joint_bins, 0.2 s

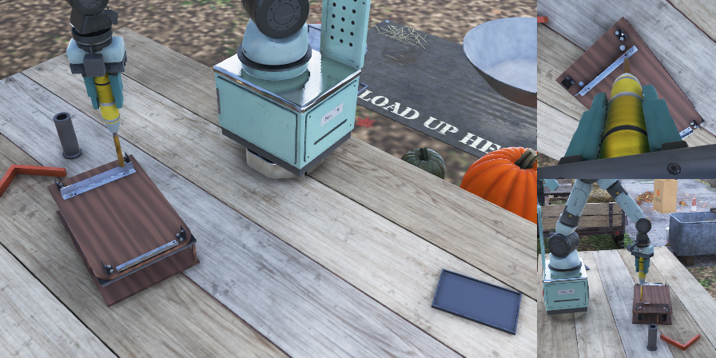R joints 30 17 12 125 -6 38 -58, 353 -152 266, 0 -1 -100, -71 70 -1, 33. Camera 835 708 871, -56 -51 -66, -67 75 -1

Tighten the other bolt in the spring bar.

128 131 127 133 126 120 129 4
